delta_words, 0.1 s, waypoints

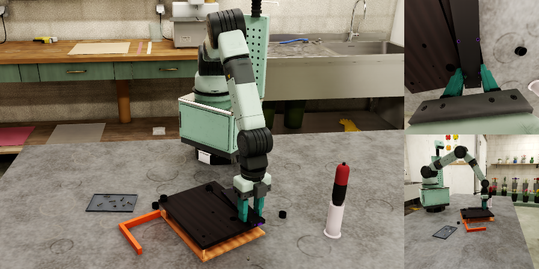R 136 647 916, 0 100 0, 87 0 49, 41. Camera 712, 0 40 92, 100 0 0

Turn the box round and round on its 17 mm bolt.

R left 4 tipaway 1 ccw 4 close 40
